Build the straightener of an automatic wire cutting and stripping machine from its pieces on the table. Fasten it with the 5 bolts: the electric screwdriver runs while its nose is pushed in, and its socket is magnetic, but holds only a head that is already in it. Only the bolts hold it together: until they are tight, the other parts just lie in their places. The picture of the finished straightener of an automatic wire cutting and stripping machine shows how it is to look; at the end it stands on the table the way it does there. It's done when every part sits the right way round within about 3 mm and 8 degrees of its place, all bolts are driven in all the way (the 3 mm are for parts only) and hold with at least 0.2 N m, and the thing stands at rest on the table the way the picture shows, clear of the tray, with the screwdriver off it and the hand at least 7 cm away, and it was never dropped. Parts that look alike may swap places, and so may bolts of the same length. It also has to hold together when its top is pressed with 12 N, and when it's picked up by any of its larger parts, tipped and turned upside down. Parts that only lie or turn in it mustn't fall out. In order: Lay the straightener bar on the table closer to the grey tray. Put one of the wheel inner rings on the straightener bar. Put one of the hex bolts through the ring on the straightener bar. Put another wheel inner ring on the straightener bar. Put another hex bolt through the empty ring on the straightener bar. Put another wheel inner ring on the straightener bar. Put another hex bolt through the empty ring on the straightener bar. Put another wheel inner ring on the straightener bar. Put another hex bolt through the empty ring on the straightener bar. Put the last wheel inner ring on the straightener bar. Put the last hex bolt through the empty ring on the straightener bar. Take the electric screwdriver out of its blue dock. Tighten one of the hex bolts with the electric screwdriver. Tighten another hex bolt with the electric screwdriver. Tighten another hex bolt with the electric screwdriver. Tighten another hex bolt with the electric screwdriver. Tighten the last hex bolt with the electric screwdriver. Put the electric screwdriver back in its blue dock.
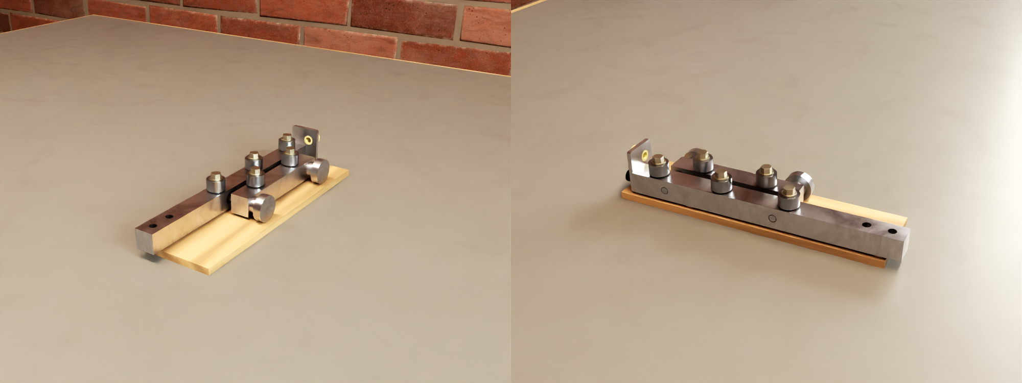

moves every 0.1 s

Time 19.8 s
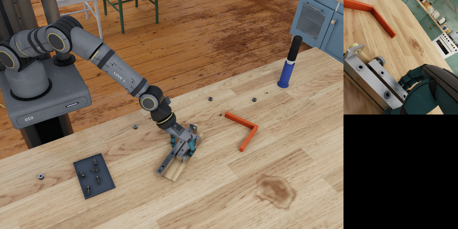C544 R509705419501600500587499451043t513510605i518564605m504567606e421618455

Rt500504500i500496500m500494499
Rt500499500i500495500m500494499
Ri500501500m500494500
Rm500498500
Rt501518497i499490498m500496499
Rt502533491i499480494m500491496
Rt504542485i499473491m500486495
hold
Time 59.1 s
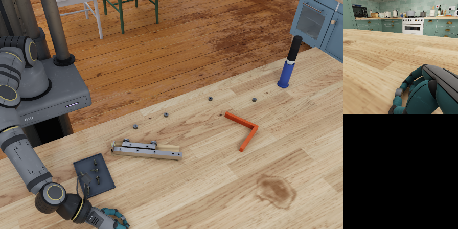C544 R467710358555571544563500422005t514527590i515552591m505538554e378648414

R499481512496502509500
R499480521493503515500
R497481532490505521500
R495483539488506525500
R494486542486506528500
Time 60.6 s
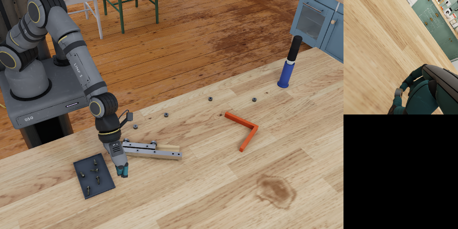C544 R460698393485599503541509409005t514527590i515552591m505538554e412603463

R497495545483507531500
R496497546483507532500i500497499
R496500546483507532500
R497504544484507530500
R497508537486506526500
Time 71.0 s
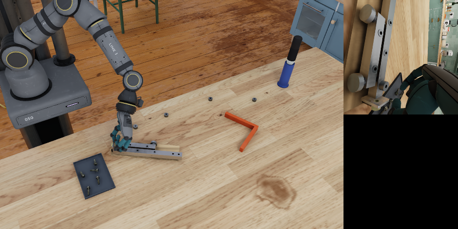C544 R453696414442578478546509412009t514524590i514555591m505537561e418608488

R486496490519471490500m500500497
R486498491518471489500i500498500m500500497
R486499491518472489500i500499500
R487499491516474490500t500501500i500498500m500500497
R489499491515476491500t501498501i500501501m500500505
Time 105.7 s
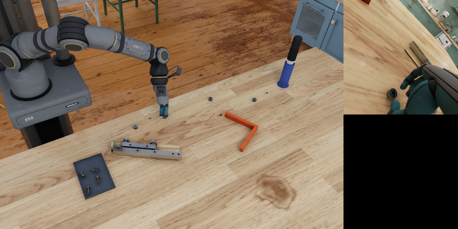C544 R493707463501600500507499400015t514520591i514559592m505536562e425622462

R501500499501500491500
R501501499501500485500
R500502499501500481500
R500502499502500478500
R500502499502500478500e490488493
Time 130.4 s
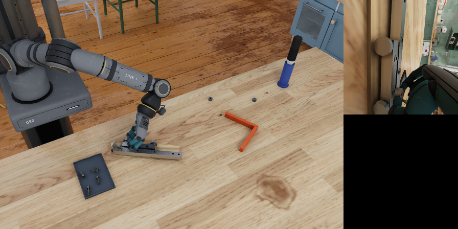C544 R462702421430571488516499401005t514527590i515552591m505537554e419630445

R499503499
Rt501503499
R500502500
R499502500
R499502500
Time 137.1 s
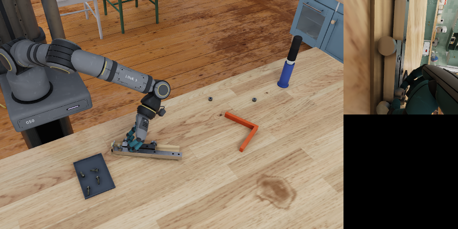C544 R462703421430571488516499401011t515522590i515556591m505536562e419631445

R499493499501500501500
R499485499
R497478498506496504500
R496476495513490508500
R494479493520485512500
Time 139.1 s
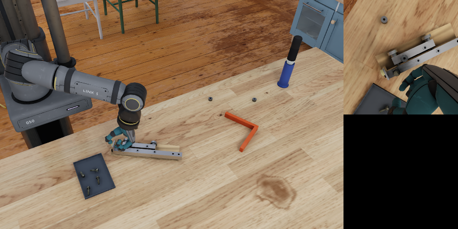C544 R452692410423561483560579511008t515525590i515554592m505536562e397627426

R490500490528475493500
R490501490527475492500t500501500i500499500e486519485
R490501490526474490500
R490502490525474489500
R489502490525474488500
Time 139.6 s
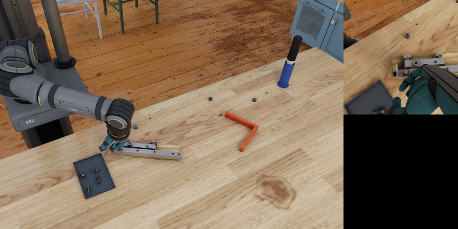C544 R448693406439577483554556563007t515526590i515553592m505536562e391634421

R489503489524474487500
R489504489523473485500
R488506489521473484500
R488507490520472483500
R488509489519472482500
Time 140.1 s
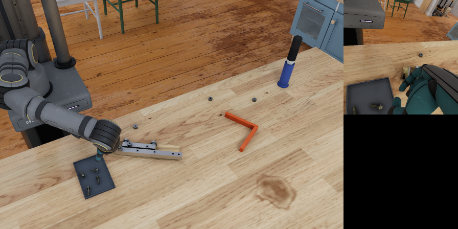C544 R445695403460591490535525590006t515526590i515553592m505536562e388642417

R489512490517473482500e496522496
R490514491514475483500
R491517493510480486500
R494517495507486490500
R497514497504492494500
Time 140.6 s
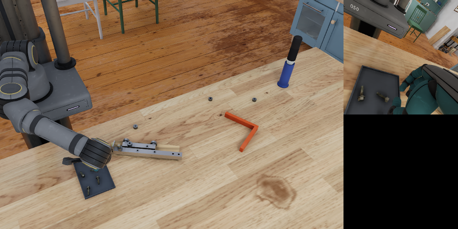C544 R442701400484599499505502600006t515526590i515553592m505536562e386649416

hold
hold
hold
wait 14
R498500500500501500500
R496500501500502500500
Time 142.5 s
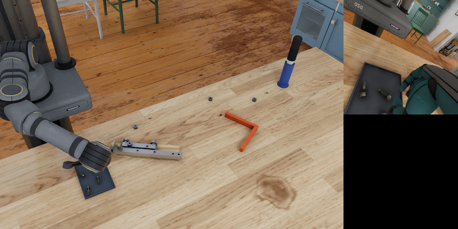C544 R442703400485599500504501600006t515526590i515553592m505536562e387650416

R494501501500503500500
R494502501500503500500
R494504501500503500500
R495505501501503500500
R495506500501503500500
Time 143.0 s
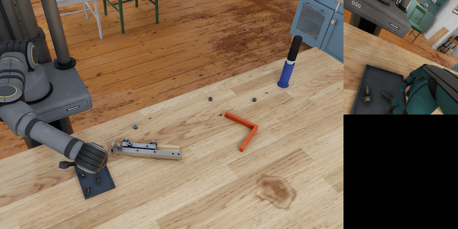C544 R440704400485599501508500600006t515526590i515553592m505536562e383650415

R496506500501504500500
R497506500500504500500
R498506501500504500500
R499506500500503500500
R499507500500503500500
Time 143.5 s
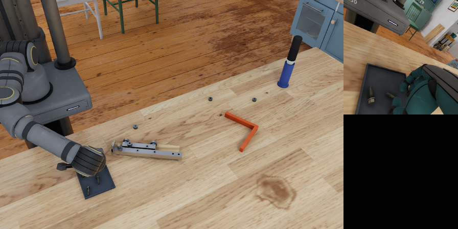C544 R439707400485599502513500599006t515526590i515553592m505536562e381652414

R499507500500503500500
R499507500500503500500
R499506500
R499505500
R499504500
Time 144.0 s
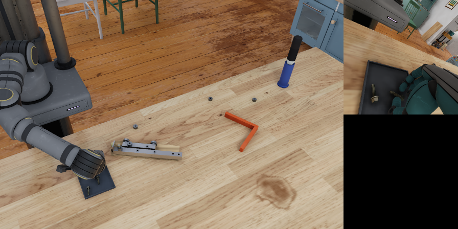C544 R439709400485599502516500599006t515526590i515553592m505536562e380653414

R500503500
R500503500
R500504500
R500500500
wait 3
Ri499500500
hold
hold
Rt500501500i500499500
Ri500498500
R499500499t500503499i501496499m500500498
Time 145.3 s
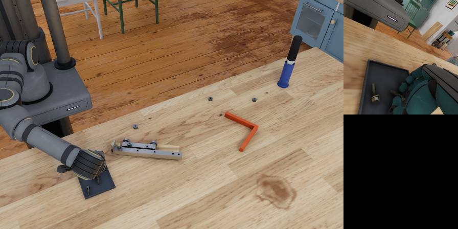C544 R439710401485599502516500599005t515527590i515552591m505536562e380653414

Rt500504498i501496498m500500497
hold
R499500500t500499501i500502501m500500502
R500501500t500499502i500501502
Rt500498501i500501501m500501502
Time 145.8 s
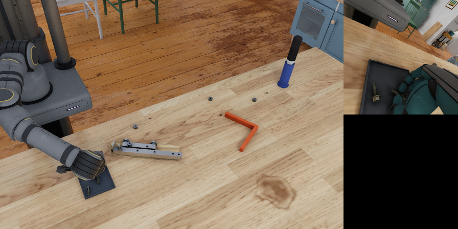C544 R438710400485599502516500599002t515529590i516550591m505536562e380653414

R500502500t500502499i500497499m500501499
Rt500504499i500496499m500500497
R499501500i500496499
Rm500500497
Rt500502500i500498500m500500497
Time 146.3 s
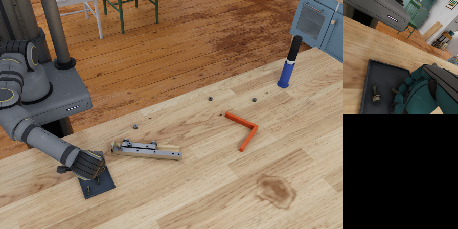C544 R438711400485599502516500599000t515532589i516546590m506537559e380653414

R500500500i500498500
Rm500500497
Rt500503499i500497499
R500501500m500500497
hold
Rm500500498
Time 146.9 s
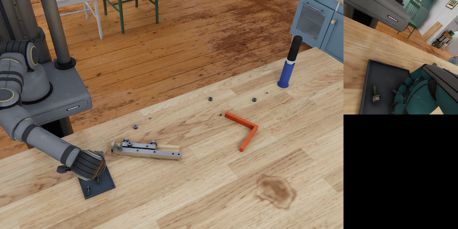C544 R438710400485599502516500599000t515532589i516546590m506537555e380653414

Rm500501498
hold
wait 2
Re512468505
hold
Rt501503500
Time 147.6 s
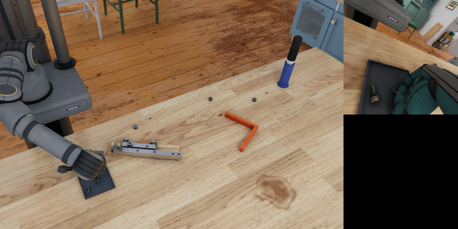C544 R439711401485599503515500599000t515532589i516545590m506538552e382647415

R499494498500502501500
R500485499499502502500
R503476503495507506500
R508471507489512511500i500497499
R511472511484518515500t500503498
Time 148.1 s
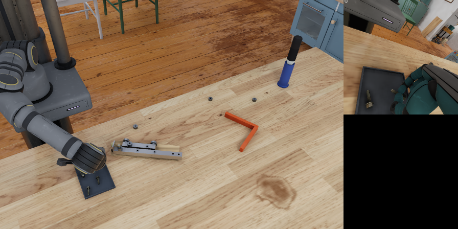C544 R439706401481598500520503598000t515533590i516546590m506538552e383640416

R514476512480522517500
R514481513478524516500
R515484512476524515500i501496499
R514487513475524513500
R514489512474524512500
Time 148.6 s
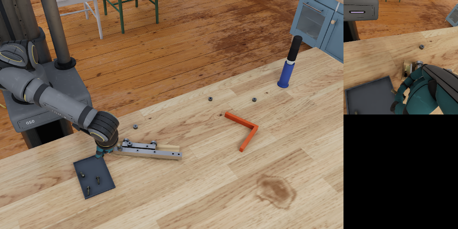C544 R444697405455587481545541579000t515533589i516545591m506538552e387626422

R513491512474525510500t501504499e514475519
R513492511474524508500i500496498
R513493511474524506500
R513493511474523505500
R512494510474523503500
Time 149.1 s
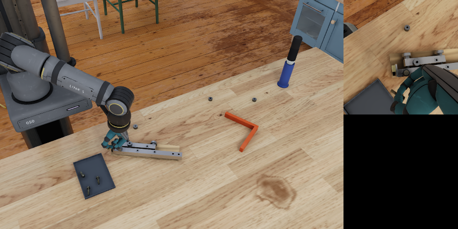C544 R449693409436571470559570540000t515533590i516545592m506538552e393617431

R512495509475522502500i501496497
R511495509475521500500
R511496509475521499500
R510497509475521498500
R511497509475522497500
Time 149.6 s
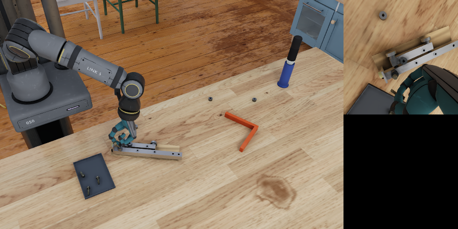C544 R454691413426559468564577494000t515533590i516545592m506538552e401612440

R511497509474522496500
R511497509474522495500
R511498509474522493500
R511499509474522491500e518506516
R511501510473523490500
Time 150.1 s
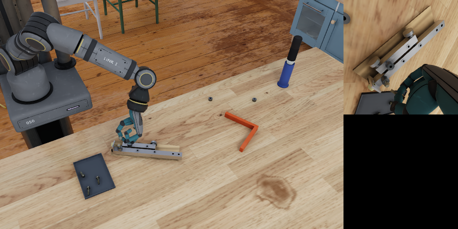C544 R458690417421554472560561449000t515533590i516545591m506538552e409612448

R511502510473523489500
R511506510475522488500
R510510508477520487500
R507514506482515489500
R504517504488510493500
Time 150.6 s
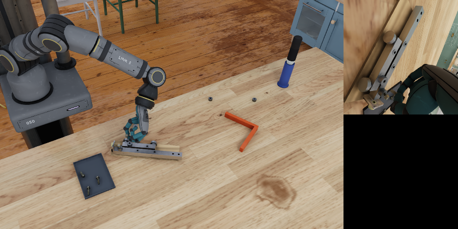C544 R463693420422559477547529417000t515533590i516545591m506538552e416617454

R501514502494505496500
hold
hold
R499501500500500500500
hold
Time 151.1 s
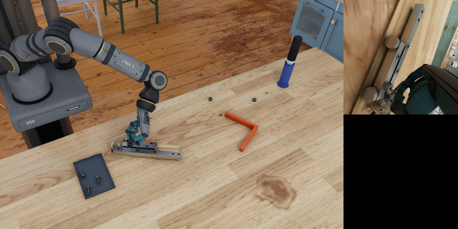C544 R463697421423560477544523413000t515533590i516545591m506538552e418620455

hold
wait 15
R499499498
R499500496
R499500494500501499500
R499501495
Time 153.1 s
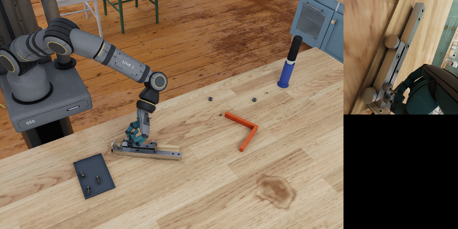C544 R463697420423560477544523413000t515533590i516545591m506538552e418620454

R499501497
R499502498
R498501498
R498501498t500503498
R498501498498500502500
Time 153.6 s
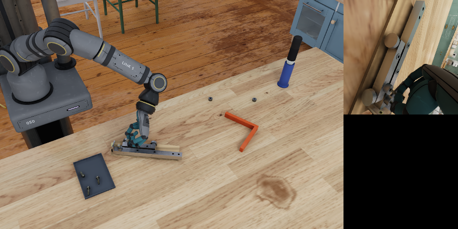C544 R463698419424560477544523413000t515533590i516545591m506538552e418620454

R499501499494500503500
R500501500491500505500
R500500501489500506500
R500500501487500507500
R500501501487500508500
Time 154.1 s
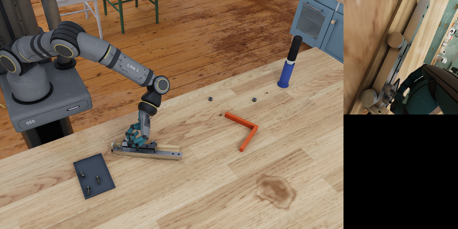C544 R463698419420552471542515411000t515533590i516545591m506538552e422624457

R501501501487500508500
R501501501487500508500
R501501502488499507500
R501502502489499506500
R500502502491500505500
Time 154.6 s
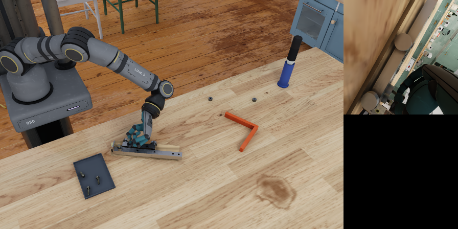C544 R463698420415537462542503409000t515533590i516545591m506538552e427631461

R500503501493500504500
R500503501
R500503500
R500503500
hold
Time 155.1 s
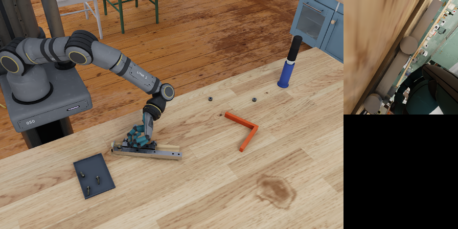C544 R463699420414532461541499409000t515533590i516545591m506538552e428634463

hold
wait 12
R499499500
R500499501t500502500i500498499
Rt500499500i500499500
Ri500501500
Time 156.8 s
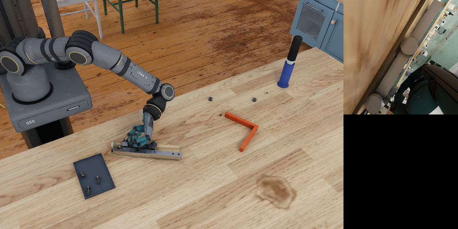C544 R464699420414532461541500409000t515532590i516545592m506538552e429635463

Rt500498500i500502500
R499499499t500497500i500503500
Ri500504500m500500502
Rm500499505
Rm500499507
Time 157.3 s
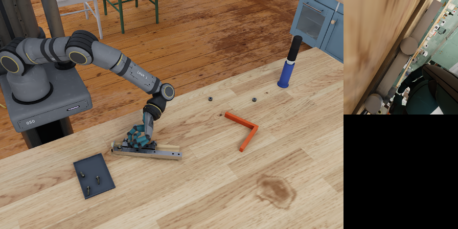C544 R464699420414532461541500409001t515530590i516548591m506537553e428635463

Rt500497500i499503500m500499506
Ri499503500m500500505
hold
hold
Rt500498500i500502500m500500501
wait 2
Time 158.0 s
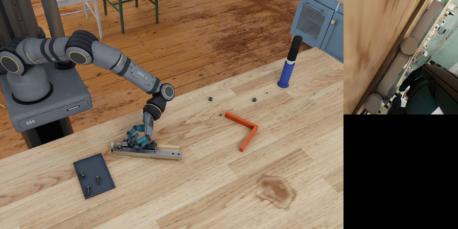C544 R463699420414532461541500409007t515525590i515553591m506536562e428635463

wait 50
R499495500
R499488500t500499500i500501500
R499482504502500495500
R499479509505500487500e486469494
R500482515509500479500t499498501i499501500
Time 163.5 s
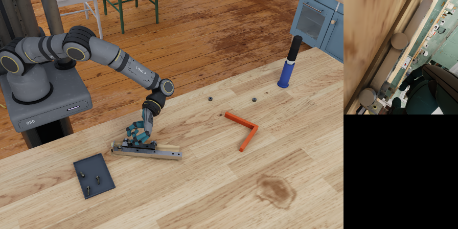C544 R463696421415535461542499409008t515525590i515555591m506536562e427630463

R499488519512500473500t500499501
R499495523514501470500t499498500i499502500
R499500525514501468500t500499500i500501500
R499503525515501468500t500498500i500502500
R498506525515500468500t500499500i500501500
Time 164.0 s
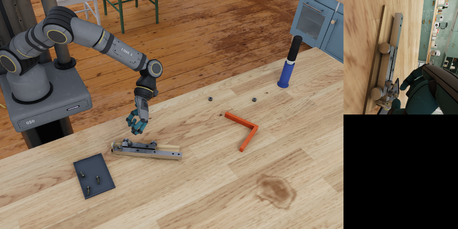C544 R464694430435570470541499409011t514523590i514556592m506536562e416613460

R498509525515500468500t500498500i500502500
R498511525514500468500t500499500i500501500
R498514524514500468500t500498500i500501500
R497516523514500469500i500501500
R497517520513500473500
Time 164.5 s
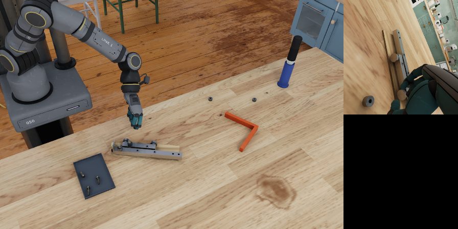C544 R465700442478597488541498409014t514520590i514558592m506536562e404601462

R497518516511500478500
R497517511508500485500
R498515507506500490500
R498511503
hold
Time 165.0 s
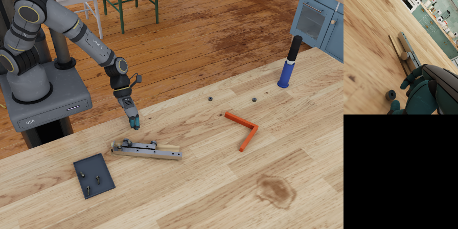C544 R465706447500600499541500409015t514520590i514559592m506536562e401599463

hold
hold
R500500499
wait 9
R501501500
R503502500
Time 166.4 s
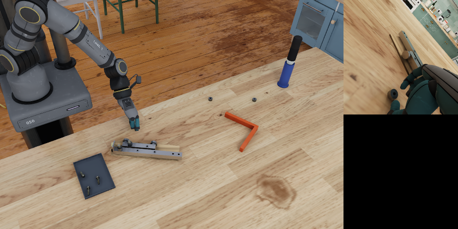C544 R465707447500600500541500409015t514520590i514559592m506536562e402600462

R504504500
R503505499
R501506499
R500506499
R500505499
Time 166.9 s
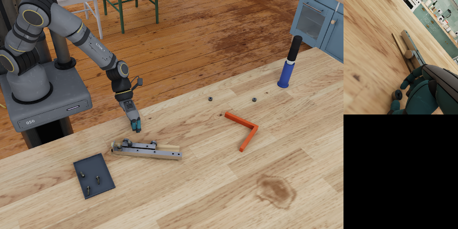C544 R466710447500600500541500409015t514520590i514559592m506536562e404601462

R499504499
R499504499
R499504500
R500504500
R500499500
